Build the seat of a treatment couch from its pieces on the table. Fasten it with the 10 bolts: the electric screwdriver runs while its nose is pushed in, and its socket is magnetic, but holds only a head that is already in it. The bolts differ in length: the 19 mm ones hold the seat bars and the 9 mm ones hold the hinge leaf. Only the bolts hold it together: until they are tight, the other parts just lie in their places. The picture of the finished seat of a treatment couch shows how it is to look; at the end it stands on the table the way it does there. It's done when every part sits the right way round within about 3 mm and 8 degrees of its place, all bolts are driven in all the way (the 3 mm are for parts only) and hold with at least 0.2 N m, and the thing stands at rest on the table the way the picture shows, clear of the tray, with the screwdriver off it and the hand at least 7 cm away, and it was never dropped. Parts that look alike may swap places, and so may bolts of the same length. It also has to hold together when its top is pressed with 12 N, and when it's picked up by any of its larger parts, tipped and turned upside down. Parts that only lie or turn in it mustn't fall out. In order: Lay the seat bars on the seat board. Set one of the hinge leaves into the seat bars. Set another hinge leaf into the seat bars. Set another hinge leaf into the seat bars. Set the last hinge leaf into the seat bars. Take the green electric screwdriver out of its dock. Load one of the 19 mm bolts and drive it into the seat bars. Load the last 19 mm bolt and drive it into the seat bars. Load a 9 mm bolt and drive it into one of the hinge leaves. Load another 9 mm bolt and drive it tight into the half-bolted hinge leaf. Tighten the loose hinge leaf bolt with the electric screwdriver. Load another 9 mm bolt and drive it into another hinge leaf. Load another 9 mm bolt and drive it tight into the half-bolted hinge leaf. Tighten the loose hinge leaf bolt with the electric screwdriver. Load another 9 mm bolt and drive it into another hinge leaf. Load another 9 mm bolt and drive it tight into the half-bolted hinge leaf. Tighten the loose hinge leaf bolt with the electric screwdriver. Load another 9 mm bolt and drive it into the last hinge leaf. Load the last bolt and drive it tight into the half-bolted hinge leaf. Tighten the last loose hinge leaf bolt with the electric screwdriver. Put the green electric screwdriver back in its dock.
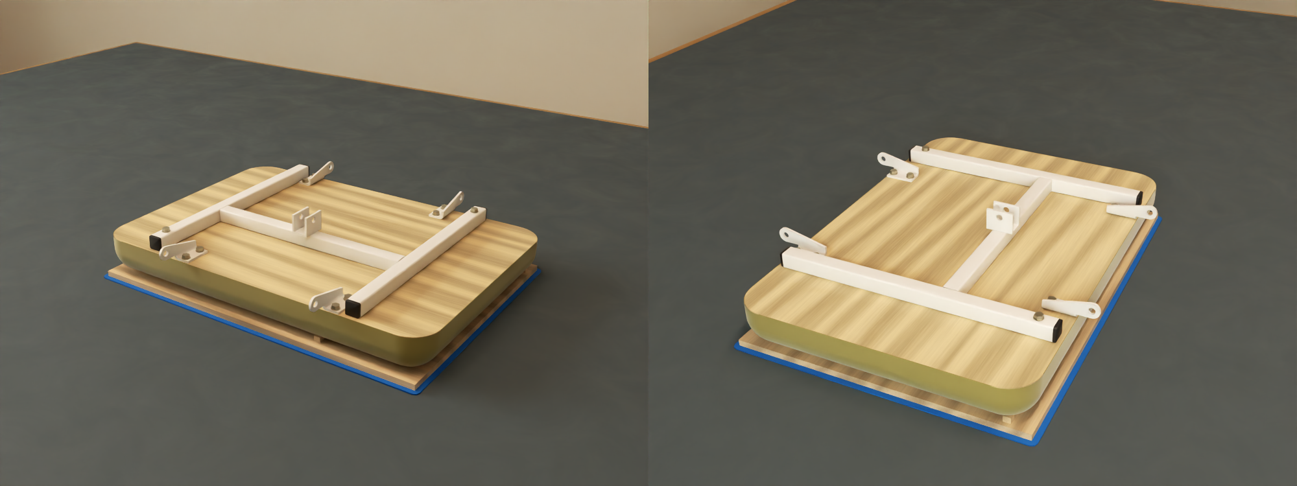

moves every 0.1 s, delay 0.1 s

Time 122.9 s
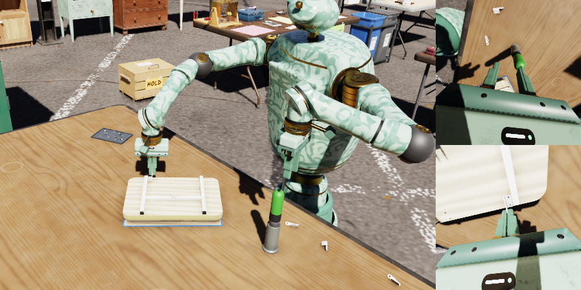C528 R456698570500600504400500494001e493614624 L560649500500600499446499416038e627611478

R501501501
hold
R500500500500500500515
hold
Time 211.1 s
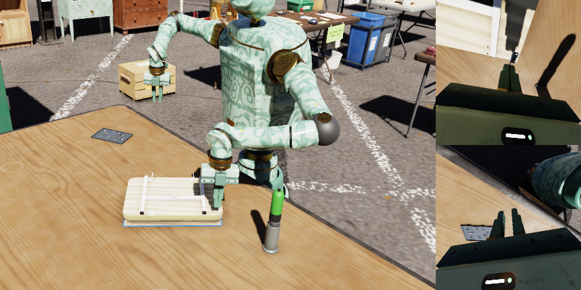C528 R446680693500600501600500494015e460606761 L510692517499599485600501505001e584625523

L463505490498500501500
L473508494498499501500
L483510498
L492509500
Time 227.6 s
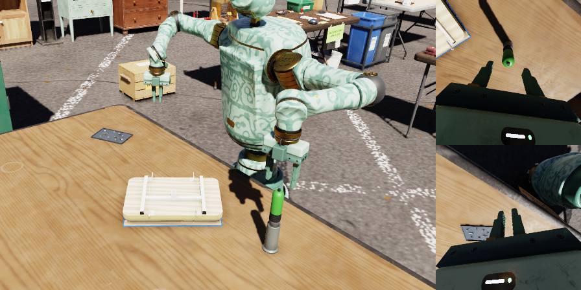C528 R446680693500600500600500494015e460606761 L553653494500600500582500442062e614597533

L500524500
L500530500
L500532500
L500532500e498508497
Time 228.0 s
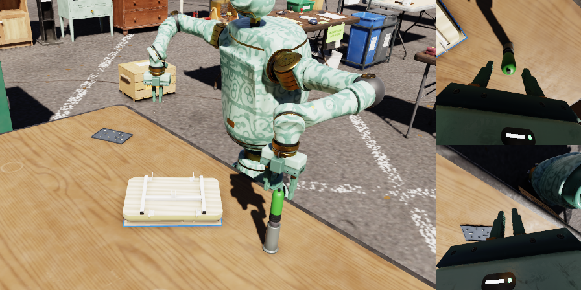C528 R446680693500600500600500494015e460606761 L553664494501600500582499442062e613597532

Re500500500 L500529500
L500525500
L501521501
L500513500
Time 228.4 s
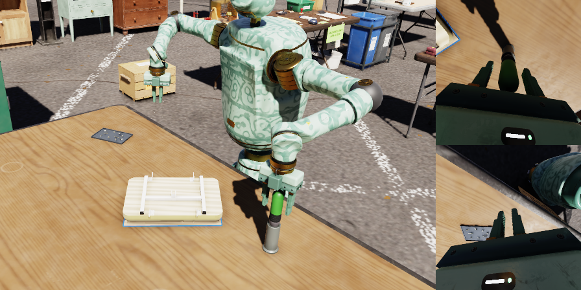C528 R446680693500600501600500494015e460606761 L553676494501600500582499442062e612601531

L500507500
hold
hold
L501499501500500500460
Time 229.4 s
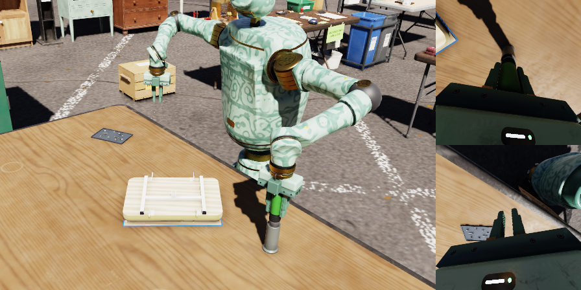C528 R446680693500600500600500494015e460606761 L553678494501600500582499442034e611602531

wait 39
R499500500500501500503 L500499500
R493503497500506500500 L500491500
R485506493500513500495 L500480500
R475511488500523500500 L500467500
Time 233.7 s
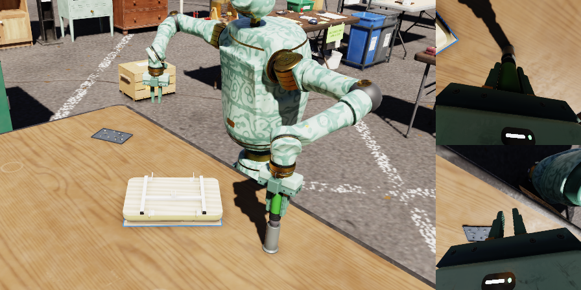C528 R444681692500600501599500489018e460606760 L553676493501600500582499442034e611601531

R468515484500530500500 L500461501
R463517481499534500500 L500460500
R460518481499536501500 L499461500500501500500
R459518481500537501500 L494465507501507500500
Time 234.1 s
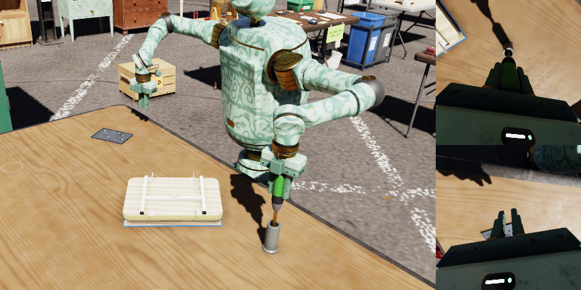C528 R430688685501600500585500448014e451606750 L553661494501600500582499442034e613599532

R460518480500537501500 L486471515502514500500
R459518480499537501500e482504464 L476482526503525500500
R459518481499537501500 L469493534504533500500
R459517482499537501500 L465498539505538501500
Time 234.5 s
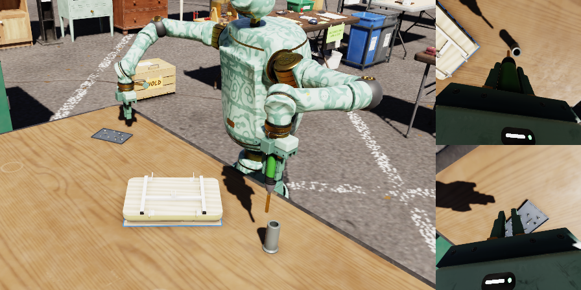C528 R413696677501600501547500412014e443608736 L546651501501600502563501423034e611599531

R461516482499536501500 L464499540506538501500
R465514484500532501500 L464500541506538502500
R470512485500527501500 L463500540506539503500
R476510488500521501500 L463499540506538503500
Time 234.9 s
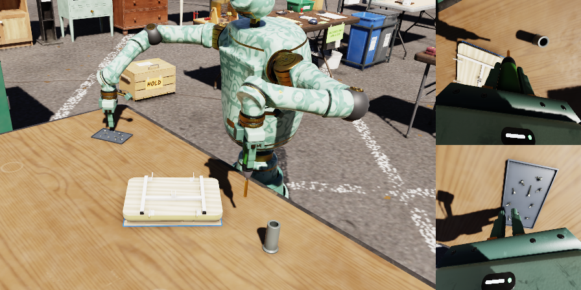C528 R398702669501600501500501400014e438612720 L531651517502600509514509401034e602605526

R482507492499516501500 L464498541506538504500
R490504496499509501500 L464497541506538505500e459516492
L464497541506538505500
L464497540506537506500
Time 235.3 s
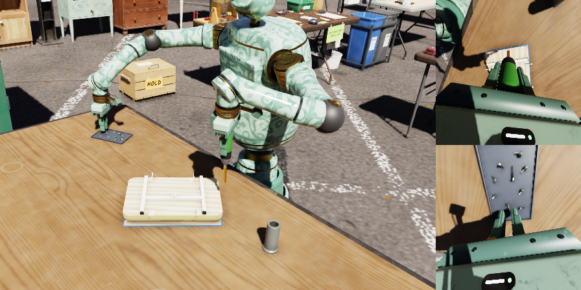C528 R392705666500600500480500402014e438617711 L515651534504599516458516411034e585614521

L463499540506537506500
L463498539506537507500e453511502
L464498539506537508500
L465497539507536509500e455507508
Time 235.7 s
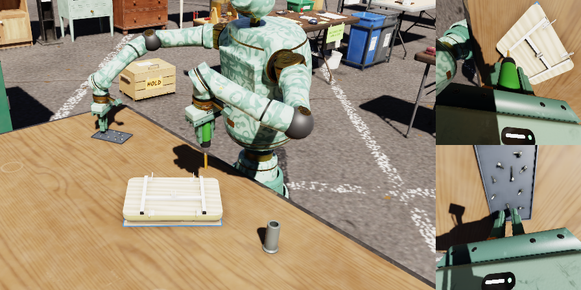C528 R392705666500600500481500402014e438617711 L499651550506598521417517447034e565619521

L464498540507537509500
L464498540507537509500e455506515
L464499540507536510500
L464498539507535511500e458506521
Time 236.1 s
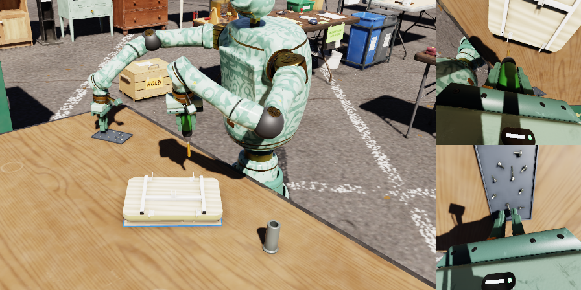C528 R392705666500600500481500402014e438617711 L484650567508596528400508500034e545623525

L465498539508535511500
L467498536507533511500e463507525
L470499533507530511500e468506524
L476498526506524509500
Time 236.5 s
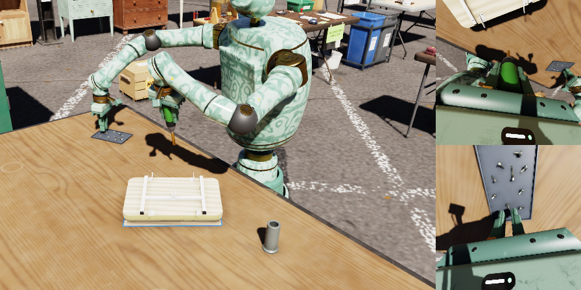C528 R392705666500600500481500402014e438617711 L469650582509594533413491548034e527626535

L482498520504518507500
L490498511502510505500
L497499504
L500499500
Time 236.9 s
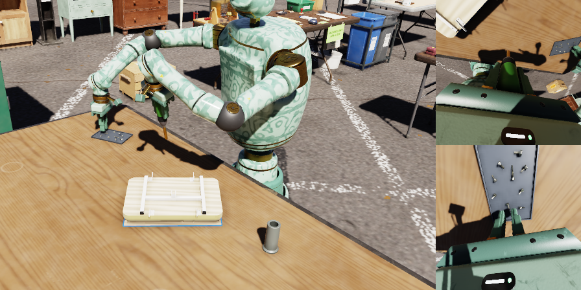C528 R392705666500600500481500402014e438617711 L462650590509593536427482566034e518627543

hold
hold
hold
hold
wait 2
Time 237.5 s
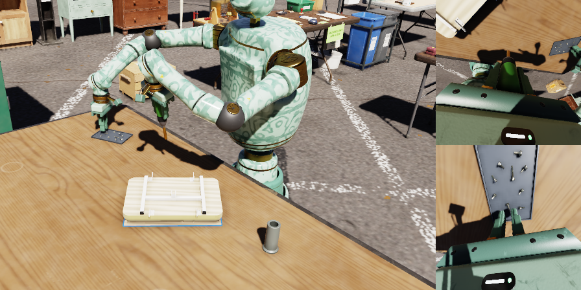C528 R392705666500600500481500402014e438617711 L462650590509593536427481565034e518628543

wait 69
R501499500500500500495
R501501500
R500503499501499500500
R500504499
R500504499500499500500
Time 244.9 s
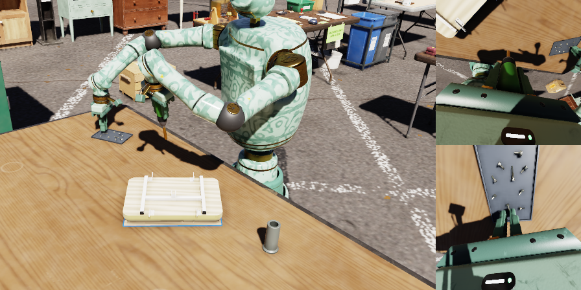C528 R392706666500600500481500402008e438617710 L462650590509593536427481565034e518628543

R500504500
R500504500
R500503500
R500502500
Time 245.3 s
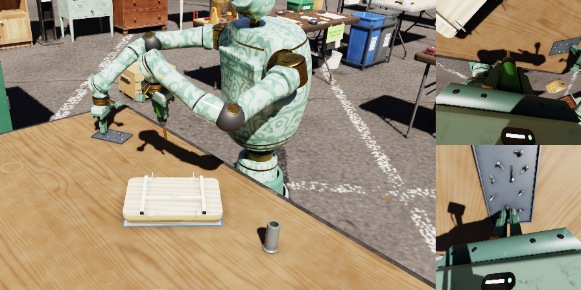C528 R392708665500600500482500402008e438619709 L462650590509593536427481565034e518628543

hold
R501500500
R501501500
R500501500
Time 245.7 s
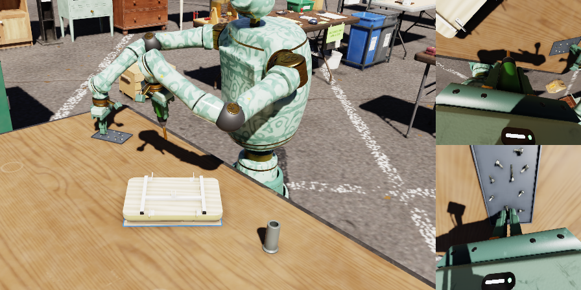C528 R391709665500600500482500402008e438619709 L462650590509593536427481565034e518628543

hold
R500500500
hold
R501500500
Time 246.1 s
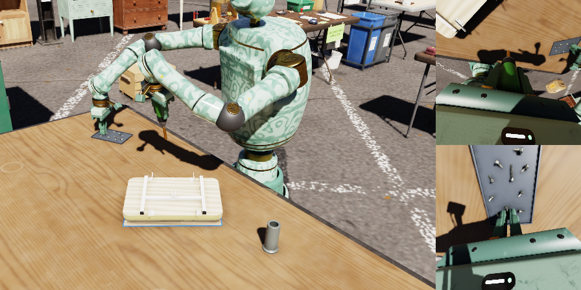C528 R391709665500600500482500402008e438620708 L462650590509593536427481565034e518628543

R501500500
R501501500
hold
R500499500
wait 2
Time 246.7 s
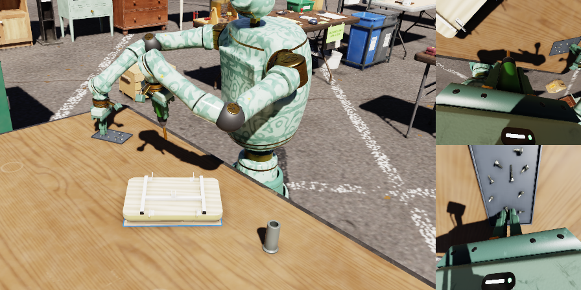C528 R391709665500600500482500402008e438620708 L462650590509593536427481565034e518628543

hold
R501499501
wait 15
R501500500500500500497
hold
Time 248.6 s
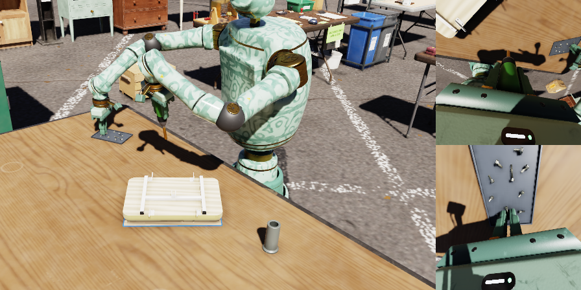C528 R391709665500600500482500402008e438620708 L462650590509593536427481565034e518628543

hold
hold
hold
R500499501500500500496
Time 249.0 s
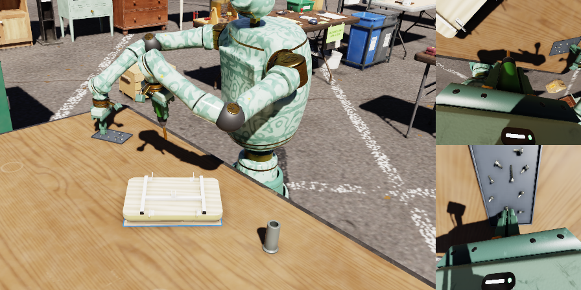C528 R391709665500600500482500402002e438620708 L462650590509593536427481565034e518628543

hold
hold
R501499500500500500509
hold
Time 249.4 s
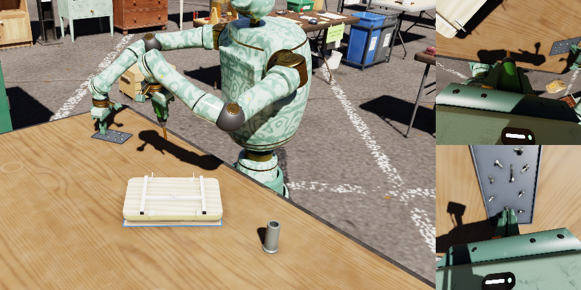C528 R391709665500600500482500402002e438620708 L462650590509593536427481565034e518628543

hold
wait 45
R501497500500499500490 L500499502
R501488499499496501500 L497500510
R503479498498490501500 L493501519
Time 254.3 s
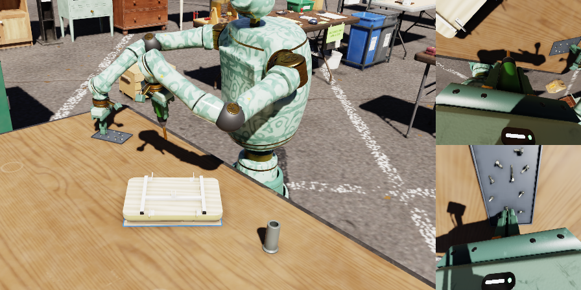C528 R392709665501600500483500402002e438620708 L462650590508593536427481565034e518628543

R508475495495474502500 L488502529
R512476491491458504500 L486504534
R515479489490450507500 L488507533
R517481489490448509500e506496530 L493510526
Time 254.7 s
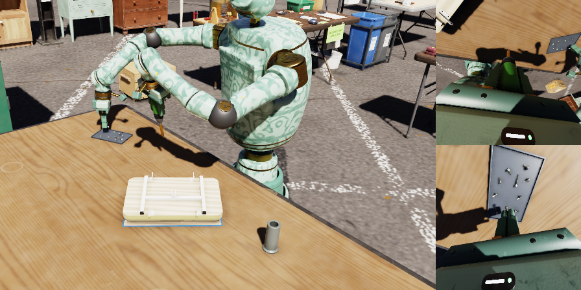C528 R394700663498600493518493402002e438615717 L457652600509593536427482565034e512628550

R519484488490448512500 L498511516501500501500
R519487487491449514500 L501510508
R521491488492449516500 L501505503
R523494488492449518500 L501501501
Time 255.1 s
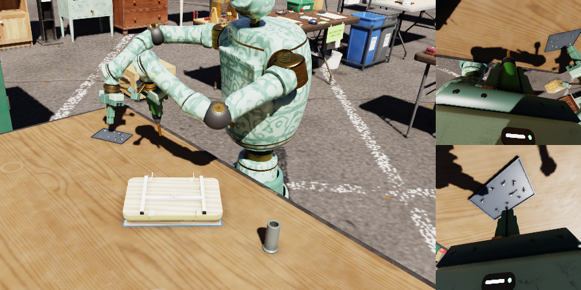C528 R401693658493597475581491442002e441615729 L456657608508593536427481565034e510632555

R524496488492450520500e509505521
R525498488493451523500
R525498488494452525500
R526498487494453527500
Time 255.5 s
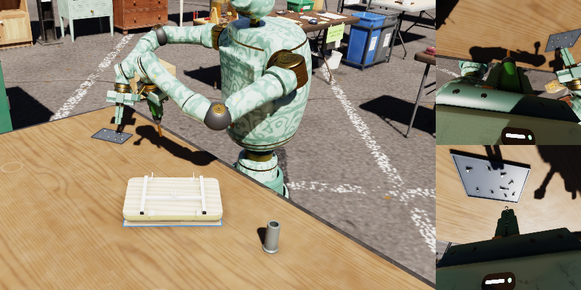C528 R411692653490591459598516511002e445617738 L456657608508593536427481565034e510633555

R526498487494454529500
R525498488494455531500
R525497488495457533500
R525497488496458535500e506504508
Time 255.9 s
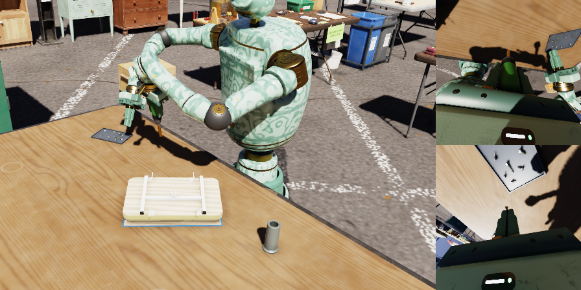C528 R421691648487582444557553563002e448621744 L456657608508593536427481565034e510633555

R525498488496460536500
R526498488496462538500
R527498488497463540500
R526497488497465542500
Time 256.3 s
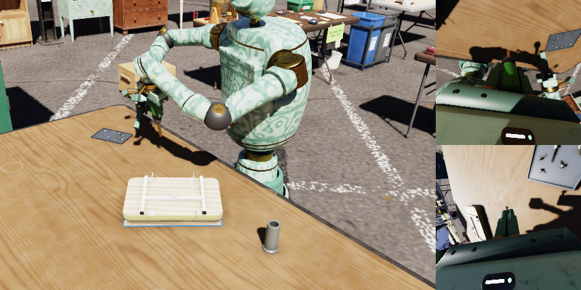C528 R431690642484570430482567572002e451624747 L456657608508593536427481565034e510633555

R526497488498467543500
R527497487498469544500
R529499481498472543500
R530502475498477538500
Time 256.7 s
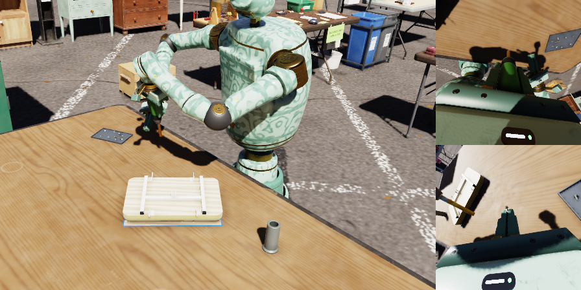C528 R442689637482557420418535544002e454630748 L456657608508593536427481565034e510633555

R527504471498486525500
R522506472499494511500
R515506478
R511505485
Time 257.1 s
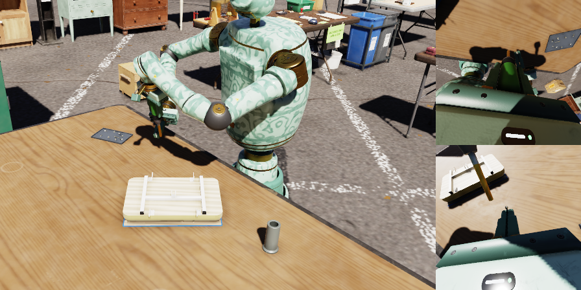C528 R454691626481548414403501523002e455641741 L456657608508593536427481565034e510633555

hold
R502500498
hold
hold
hold
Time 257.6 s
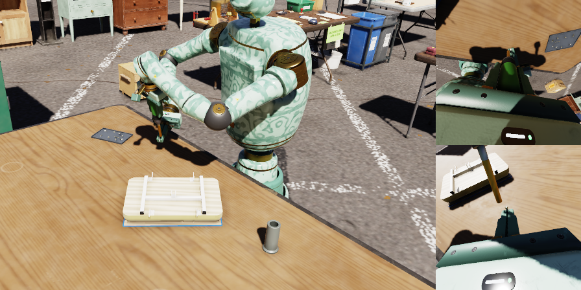C528 R456692622481548414403501523002e454644737 L456657608508593536427481565034e510633555

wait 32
L499499501
L497500502500502501500
L496500502500504502500e497505508
L496500502501505502500
L497501502501504502500
